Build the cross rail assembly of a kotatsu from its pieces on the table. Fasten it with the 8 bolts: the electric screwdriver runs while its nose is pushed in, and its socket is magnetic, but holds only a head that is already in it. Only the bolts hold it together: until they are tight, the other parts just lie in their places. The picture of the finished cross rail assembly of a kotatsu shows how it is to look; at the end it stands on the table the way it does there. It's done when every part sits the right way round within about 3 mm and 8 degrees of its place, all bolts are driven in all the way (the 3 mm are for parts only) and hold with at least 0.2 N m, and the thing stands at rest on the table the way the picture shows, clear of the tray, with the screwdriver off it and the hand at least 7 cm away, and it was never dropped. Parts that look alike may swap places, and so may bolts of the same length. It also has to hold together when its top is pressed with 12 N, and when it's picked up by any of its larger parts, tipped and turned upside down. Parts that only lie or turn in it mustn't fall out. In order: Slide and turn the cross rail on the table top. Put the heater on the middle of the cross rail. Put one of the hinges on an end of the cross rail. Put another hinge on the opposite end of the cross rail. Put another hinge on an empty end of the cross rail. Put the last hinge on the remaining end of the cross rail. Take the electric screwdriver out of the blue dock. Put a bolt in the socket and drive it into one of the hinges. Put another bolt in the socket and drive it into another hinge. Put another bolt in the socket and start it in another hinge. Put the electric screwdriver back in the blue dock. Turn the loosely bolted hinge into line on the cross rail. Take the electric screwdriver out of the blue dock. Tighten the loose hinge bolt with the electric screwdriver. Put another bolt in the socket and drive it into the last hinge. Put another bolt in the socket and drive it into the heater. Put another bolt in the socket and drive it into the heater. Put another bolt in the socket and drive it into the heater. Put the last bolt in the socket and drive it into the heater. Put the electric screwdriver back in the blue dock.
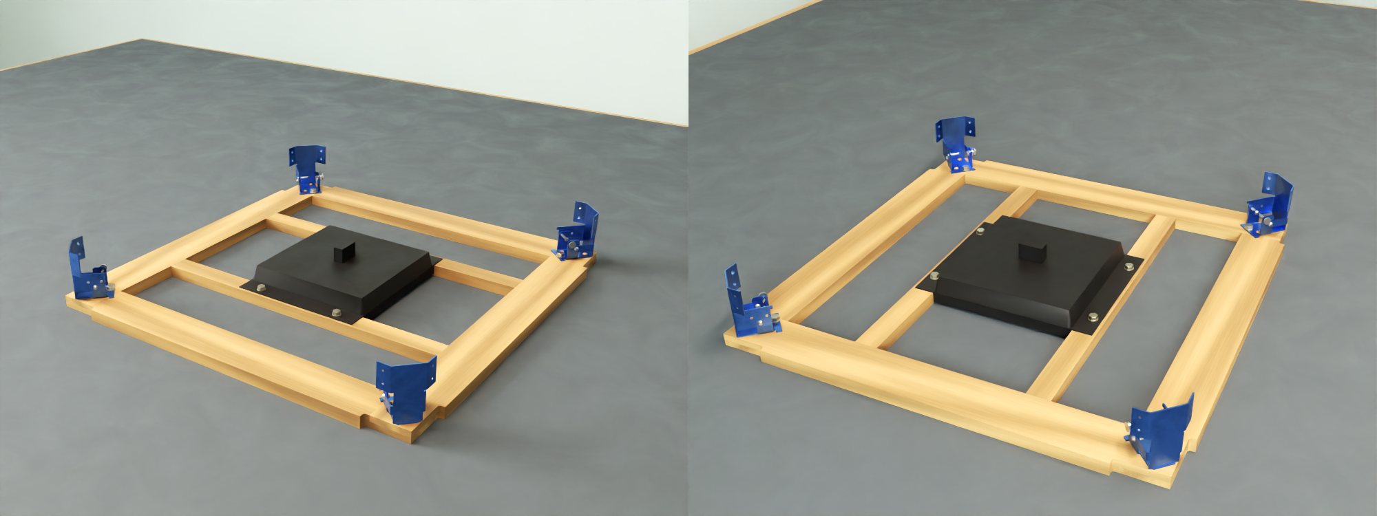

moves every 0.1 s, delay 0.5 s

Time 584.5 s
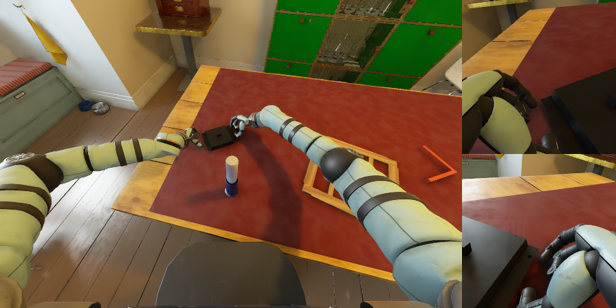C557 R500633370448582477459499591023t514515591i514563591m505536562e565583296 L462633359553582523539501408023t514485590i514436591m505463562e393574283 E500546

R494504495 L502499501
R494504495i499501502 L503499501t500501501
R495504496 L503499501i499500501
R496503496t499498502i499501502 L504498501
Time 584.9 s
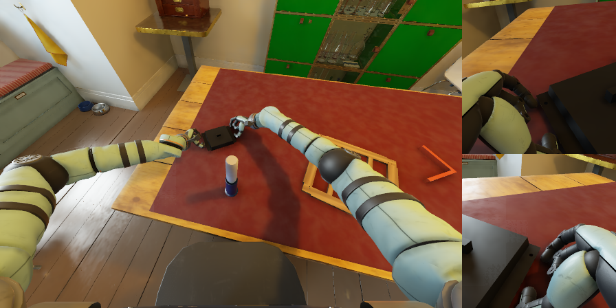C557 R500633370448582478459499591022t514515590i514564590m505536562e564584297 L463634360553582523539501408023t514485590i514436591m505463562e394575284 E500546

R496502496t500500501i500499501 L504497501t501499501i500502501
R496501496t501501501i500498500m500500499 L504496501t501498500i500502499m500500499
R496500496500500500500m500500498 L504495500t502498500m500500497
R496498496m500500497 L504494500t502497500i500502500
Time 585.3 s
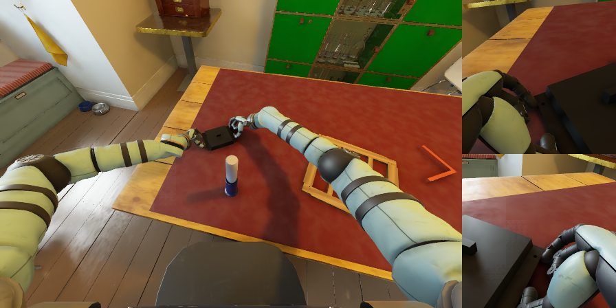C557 R499633370448583477459500591022t513515590i514564591m505536562e564584297 L464634360553582523539501408023t512485590i513436591m505463562e395575284 E500546

R497497496i500498500 Lm500500497
R497497496t502501500m500500497 L504494500m500500498
R497496496t502502500 L504493500i500502500
R497494496i500498500 L504491500t502497500m500500499
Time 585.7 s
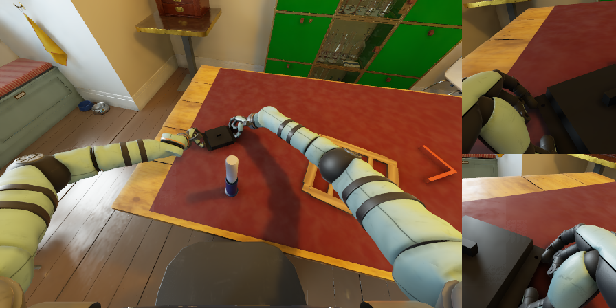C557 R499633369449583477460500591021t512516589i514563591m505537561e565583297 L464634360553582523539500408022t511484590i514437591m505463561e395575284 E500546

R496492496 L504490499
R496491496i500498500 L503490499
R497491496 L503490499t503498499e502494504
R498490496t503502499 L503490498501501500500i500501500m500500501
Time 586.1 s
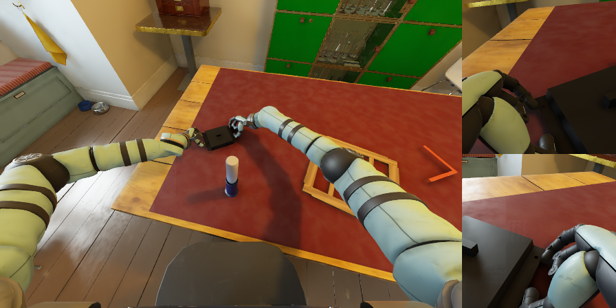C557 R499632369449583477460500592021t512516590i514563591m505537558e566583296 L464633360553582523539500408021t511484591i514438591m505463558e395574283 E500546

R498491496 L503492498t503499499
Lm500500502
Rt503501499
Rm500500501 Lm500500502
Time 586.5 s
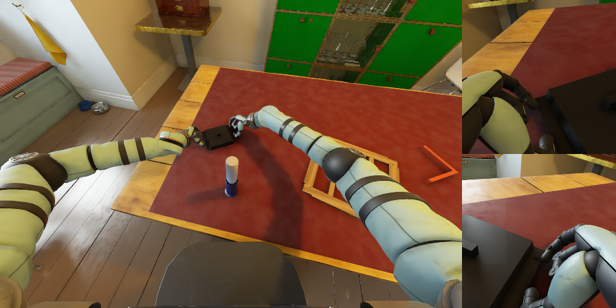C557 R499631368448583478460500592020t511517591i514562590m505537558e567583296 L464631359553582523539501408021t510484591i514438591m505463558e394573283 E500546

Ri500499501
hold
Rm500500501
Rm500500501
Rm500500502 Lm500500501
Rt503501499
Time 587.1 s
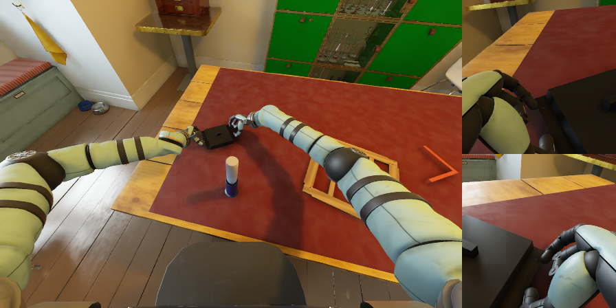C557 R499630368448583478460500592020t511517591i514562591m505536560e568582296 L464630359553582523539501408021t510484591i514438591m505463561e394572283 E500546

hold
hold
hold
hold
Rm500500501
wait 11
R497498497 L503498499
R497504497 L503505499
R498505496t503500499 L503506498
R499502496t502500500i500500501 L503501498i500501500
R499504497i500501501 L502500499i500501500
R499503499t501499501 L501500500t502501500i500501500
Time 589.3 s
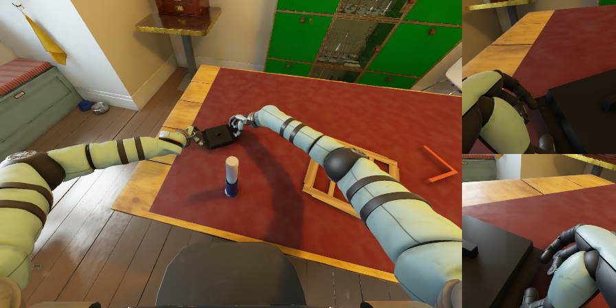C557 R499631368448583478460500592020t511517591i514562591m505536562e567583296 L464631359553582523539501408021t510484591i514438591m505463562e394573283 E500546

R500501500t500498501i499503501m500500501 L500499500t502502500i500499500m500500501
R502501501 L498499499
R503501501t499497501 L498498499t502503500i500498500
R504501500i499504501 L497497499t501502500i500499500
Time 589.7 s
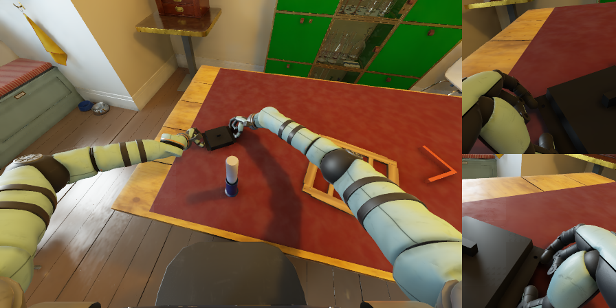C557 R499633369448582477460500592019t513517590i514561591m505536562e565584296 L464634360553582523539501408020t511483590i514437591m505463562e394575283 E500546

R505501500i499505501 L497498498t500501500
R506500500i499505501 L498498498
R506498501t497499500i499505501 L498496498
R507496501i499505501 L497493498
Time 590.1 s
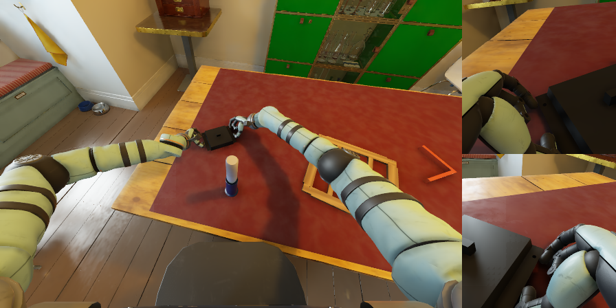C557 R499633370448582477459500591021t515515590i514561591m505536562e564584297 L463634360553582523538501408022t513485590i514436591m505463562e394575284 E500546

R507489501i499504501 L497487497
R506480500i499502501 L496480498e494485502
R505473499t501500500i500498500e513486504 L496474498
R505470499i500497500 L496471497
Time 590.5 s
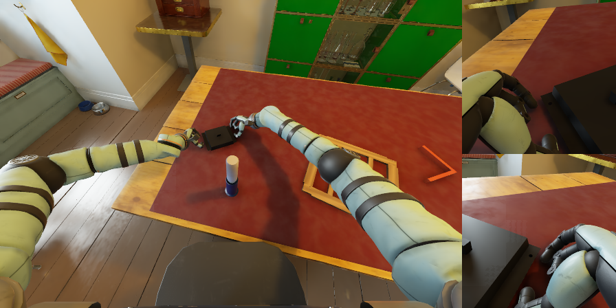C557 R501633371448583477459500591023t514514591i514564591m505536562e564584297 L462633359553582523538501408024t514486590i514436591m505463562e393574283 E500546

R504473499t501501500 L497474497
R503481499 L498482498
R502488499 L499489499
hold
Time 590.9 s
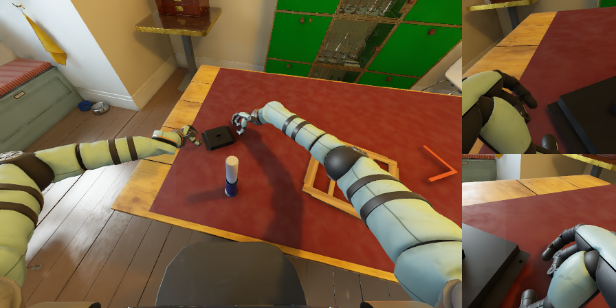C557 R503626371448583477460500591026t512514591i513567592m505536562e569580297 L460626358553582523539501408024t514486590i514436591m505463562e389568282 E500546

hold
L500498499
hold
hold
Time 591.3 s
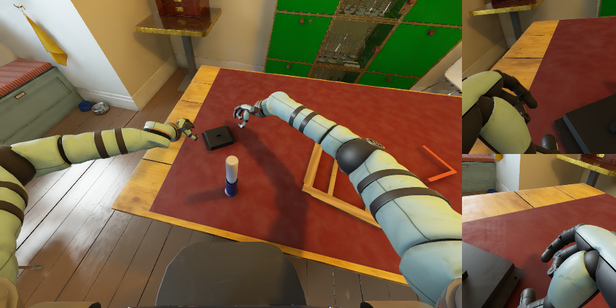C557 R504618372449583477460500591024t513515591i513565592m505536562e573576299 L459618358553582523538501408024t514486590i514436591m505463562e387563282 E500546

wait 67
R500494499 L500494499
R500489498 L500489499
R499489497500501500500 L500491499
R497493497 L500497499500501500500
R495503497 L502508499
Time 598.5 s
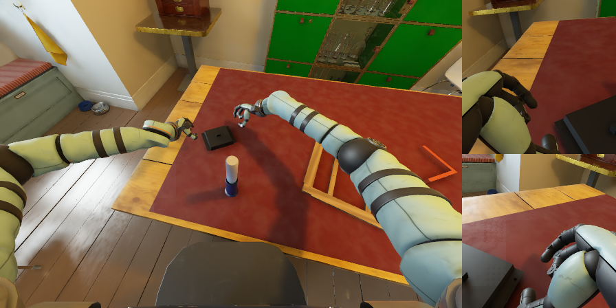C557 R504618371448583477459500591023t513515591i513565592m505536562e573576299 L459618358553582523538501408024t514486590i514436591m505463562e387563282 E500546

R494515497 L503519500500501501500
R495522498 L503524500e509514504
R495523498 L504524499
R497519497501501500500 L504519499
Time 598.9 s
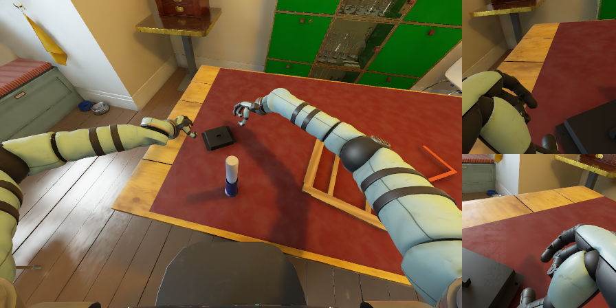C557 R503615371448583478460500592023t513515591i513565592m505536562e574574299 L458615358553582523538501407024t514486590i514436591m505463562e386562282 E500546

R499513497 L503514499
R499507497 L502507499
R500501498500500500500
hold
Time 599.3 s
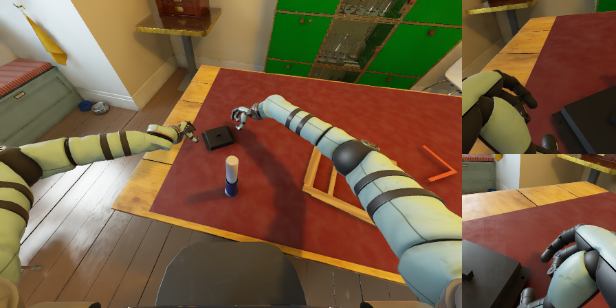C557 R501624370448582477460500592023t513515591i513565592m505536562e570579298 L460625358553582522537501407024t514486590i514436591m505463562e389567282 E500546

hold
hold
hold
hold
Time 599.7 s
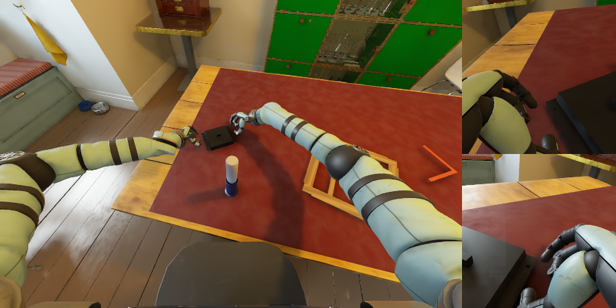C557 R500628370448583478461500592023t513515591i513565592m505536562e568581297 L461630358553582522537501407024t514486590i514436591m505463562e391571282 E500546

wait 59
R501500498 L501500500
R501506497 L503503502500499499500
R500510497 L505506502
R499509497 L505506501
R499507497 L503505501
R499505497 L503504501
R499505497t500499500 L503503500
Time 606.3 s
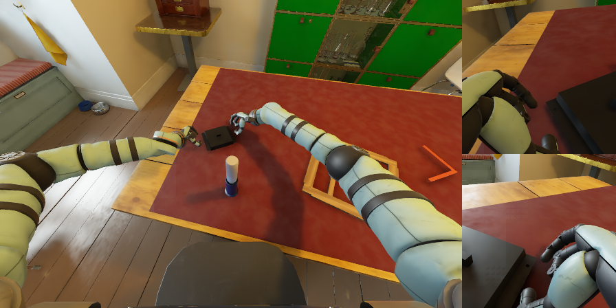C557 R501629370448583478461500592023t513515591i513565592m505536562e568582297 L461630359553582522537501407024t514486590i514436591m505463562e392572282 E500546

R497505497i500498500 L502501500
R496505496t499500500i500497500m500500498 L502499501
R495505495t500501500m500500497 L504499501
R494505495 L504499501
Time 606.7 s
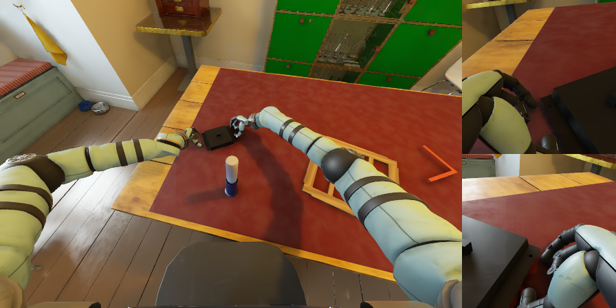C557 R500633370448583479461499592023t513515590i513564591m505536562e566584296 L462634360553582523538501407024t514486590i514436591m505463562e394575283 E500546

R493505496m500500497
R495504497i500500501 L503499501i500500501
R495503497t500499501i500502501m500500499 L504497501t502500501
R495501497500500500500t500501501i500499501m500500501 L504496501t502500501
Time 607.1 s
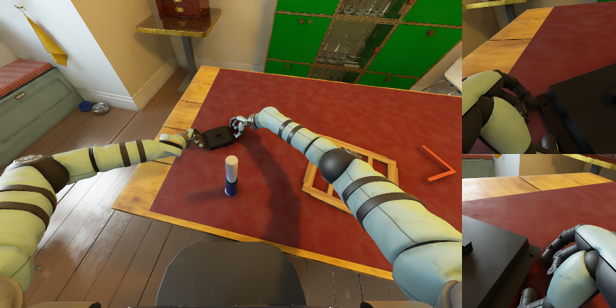C557 R499633370448583478461499592023t513515590i514564591m505537562e565584297 L463634361553582523538501407024t513486590i514436591m505463562e394575284 E500546

Rm500500501 L504495501t502498500i501503499m500500499
R496499497i500498500m501500500 L504495501i500503499m500500497
Rm500500499 L504494501
R496498498t501501500 L504494500i500502500m500500497
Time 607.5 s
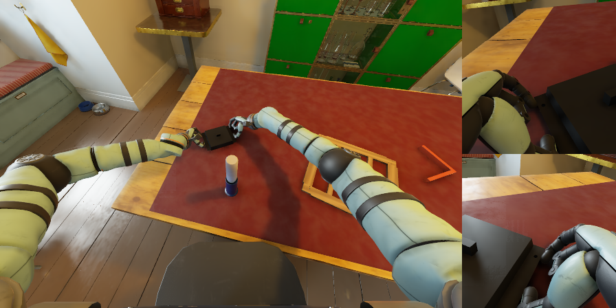C557 R499633370448583478461500592021t513516589i514562591m505537558e564584297 L464634361553582523538501407023t512485590i513436591m505463562e395575284 E500546

R496497497 L504493500m500500498
R496496497i500500501 L504492499m500500498
R496494496i500501501m500500501 L504491499e502493504
R496492496 L504491499t502498500
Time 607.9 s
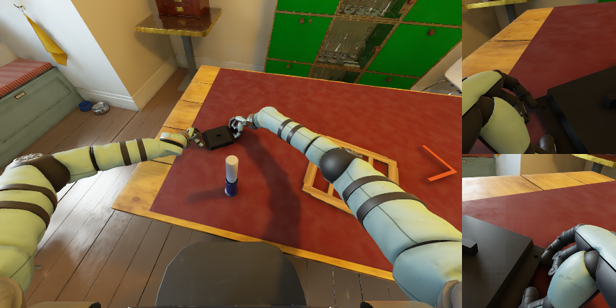C557 R499633369448583478461500592020t512516590i514561591m505537559e565583297 L464633361553582523538501408022t511485590i514437591m505463561e395575284 E500546

R496491496t502500501m500500502 L504490499i500503500
R497489496 L503489499
hold
Rm500500501
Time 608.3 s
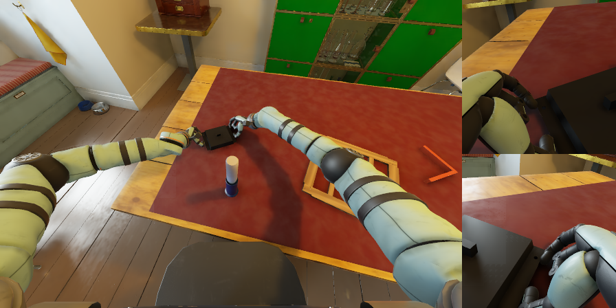C557 R499632369448583478461500592019t512517590i514560591m505537558e566583296 L464633360553582522538501408022t511484590i513437591m505463558e394573283 E500546

Lt504497499
Ri500502501
Rm500500501
hold
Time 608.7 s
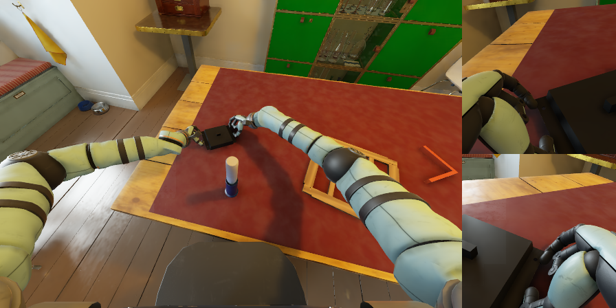C557 R499631368448583478461500592018t511517591i514560591m505536560e567582296 L464630360553582523539501408022t510485591i514437591m505463558e394572283 E500546

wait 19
L504494498
R497493497
R496491496 L504493499499501499500
R496488496499499499500 L504491499
R496486496 L504488499500501498500
R496483496500499499500 L504486499500501497500
R496480496500499498500 L504484498499501497500
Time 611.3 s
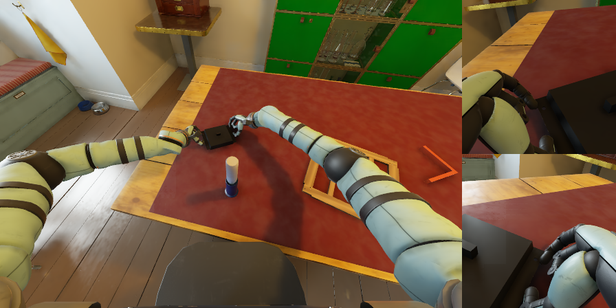C557 R499631368448583478461500592018t511518591i514560591m505536561e567582296 L464630360553582523539501408022t510484591i514437591m505463558e394572283 E500546

R496479496499499497500 L504483498499501497500
R497479496499499498500 L505484498499501497500
R499483498499499499500 L506487500
R501489499500500499500e496493504 L508491503500502499500
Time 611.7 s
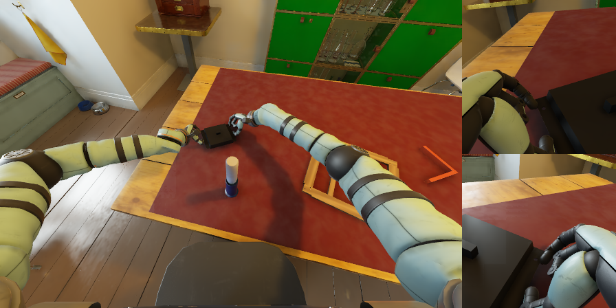C557 R498628368450584478461501592018t511518591i514561591m505536561e569580297 L464628360555581523539500408022t510484591i514437591m505463558e393571283 E500546

R501492499500501500500 L507493503500503499500
L506493502
R498493497 L505494500
hold
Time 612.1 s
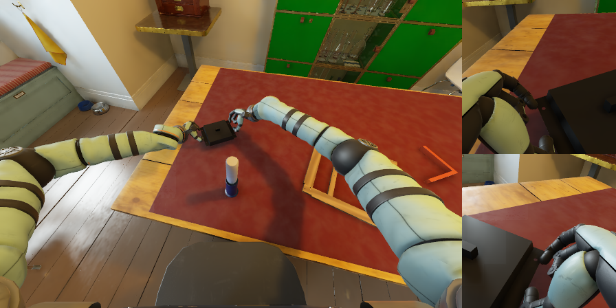C557 R499622369453585477461504592018t511518591i514561591m505536561e570577298 L464624360557579522539497408022t510484591i514437591m505463558e392568283 E500546

hold
hold
hold
hold
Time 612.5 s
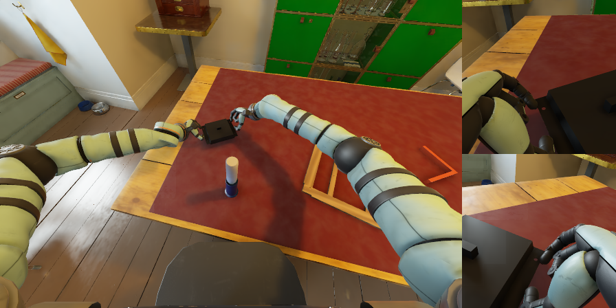C557 R500622369452585478463504593018t511518591i514561591m505536561e571576298 L465624362558579521537497407022t510484591i514437591m505463558e393568284 E500546

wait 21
R498494497 L503494498t504497499m500500499
R501494498 L500494497i501503500
R505492499 L496494495
R508490500 L493492495
R509485500 L492486495
R506482500t500499500m500500501 L495481496t500502500i499498500m500500505
R500500499 L501500500500500500500t500502500
Lm500500505
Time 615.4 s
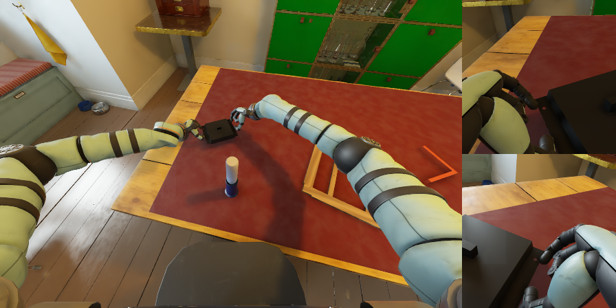C557 R501621370452585477462504593019t513517591i514562592m505536561e571576298 L465623361558578521536497407019t512483591i514439591m505463557e392568283 E500546

hold
hold
L500497498
hold
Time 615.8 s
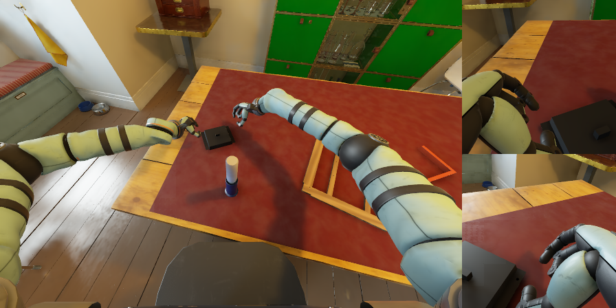C557 R503619371453585477462504592020t514517591i514562592m505536562e572574300 L463621361559578520536497407020t513483590i514438591m505463561e390566284 E500546

hold
hold
hold
hold
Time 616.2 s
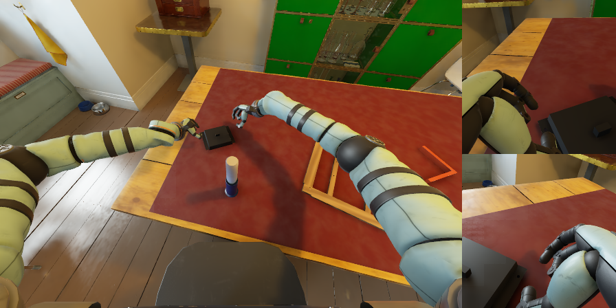C557 R503619371452585477462504592020t514517591i514562592m505536562e572575299 L463621361559578521536497407020t513484590i514438591m505463562e390567283 E500546

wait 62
Ri500501500 Lt500501500i500498500
R501494499t500498500i500502500 L500494499t500502500
R501490499 L500489499
R500490498501501502500 L496488497501501502500
R499492498502502504500 L490490496501502504500
R498502498502502504500 L490501496501502505500
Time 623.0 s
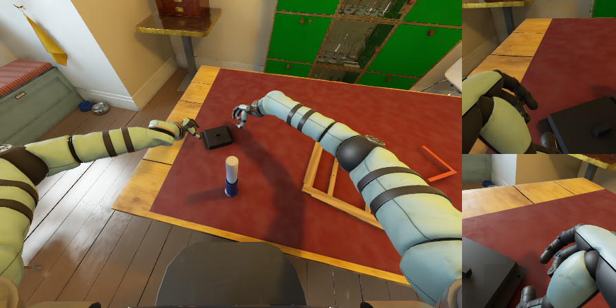C557 R503619371452585477462504592020t514517591i514562592m505536562e572575299 L463621361559578521536497407020t513484590i514438591m505463562e390566283 E500546

R496516498502501503500 L494515497501502504500
R496523498 L498523499e506511502
R496523498 L502524500500501501500
R497518498 L504519500
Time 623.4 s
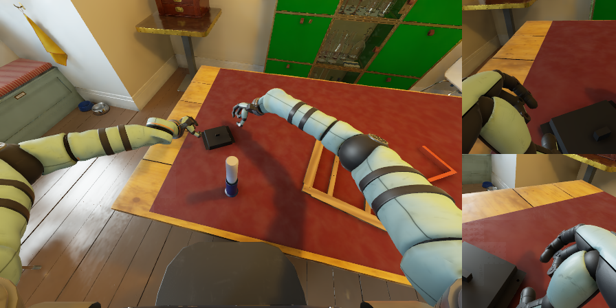C557 R502616371450584478463502593023t514515591i514564592m505536562e574574299 L461617360557579521535499407023t514485590i514436591m505463562e388563282 E500546

R498512497 L504513499
R499505497 L502506499
R500500498500501500500 L501501499
hold
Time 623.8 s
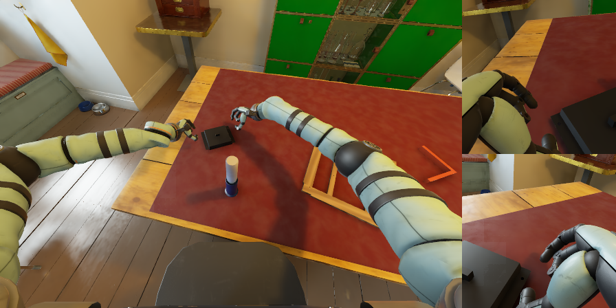C557 R501623371447583481464499593023t514515591i514564592m505536562e571580297 L459625360554582520533501406023t514485590i514436591m505463562e389567282 E500546

hold
hold
hold
hold
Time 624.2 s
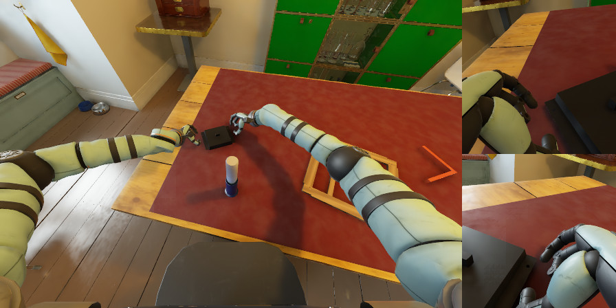C557 R500629370447583481464499593023t514515591i514564592m505536562e569582297 L460630360554582520533501406023t514485590i514436591m505463562e391570282 E500546

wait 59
R501499498 L501499499
R501504497 L503502500
R502509497 L504505501500499499500
R501510497 L503505501
R498507497 L502505500
R498505497 L502504500
R499504497i499500500 L503503500
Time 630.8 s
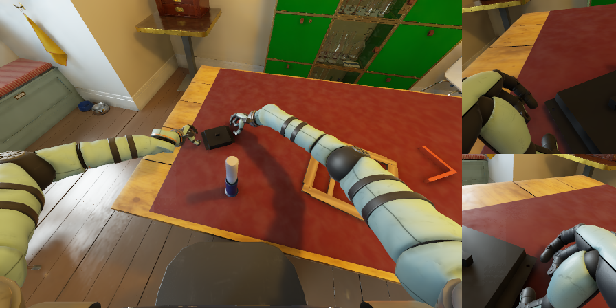C557 R500629370447583481465499594023t514515591i514564592m505536562e569582297 L460631360554582520533501406023t514485590i514436591m505463562e391571283 E500546

R497504497i499500500 L503502500
R495504497t499499500 L503500501
R495504497 L502499501
R494504496t499499501 L502498501
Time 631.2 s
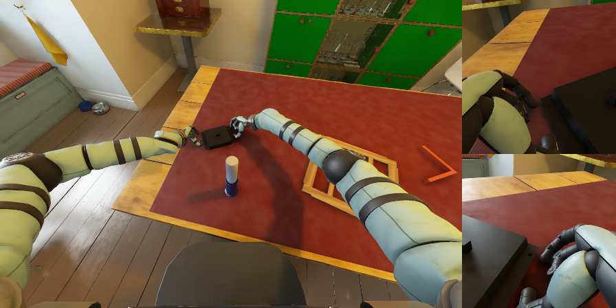C557 R500633370447583481465499594023t514515591i514564591m505536562e567584296 L461634361554582520534501406023t514485590i514436591m505463562e393573283 E500546

R493504496 L503498501
R493504496t499499501i499501501 L503498501t501500501
R495503496500500500500i499501502 L503498501
R495502497t500501501i500499501 L503497501t502498501i500502501
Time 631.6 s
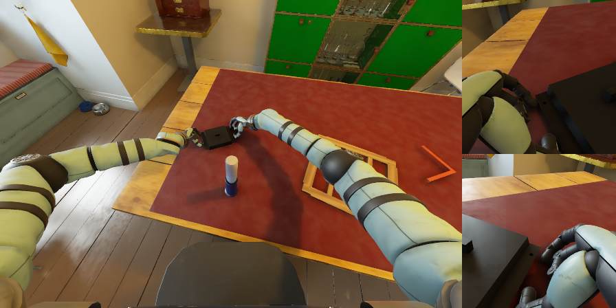C557 R499633370447583481465499594023t514515590i514564590m505536562e566584297 L462635362554582520534501406023t513485590i514436591m505463562e394575284 E500546

R496501497i500498500m500500499 L503495501i500502500m500500499
R496499497m500500498 L504495501m500500498
R496498497t501502501i500498500m500500497 L504495500t502497499i501502499m500500497
L504494499i500502500
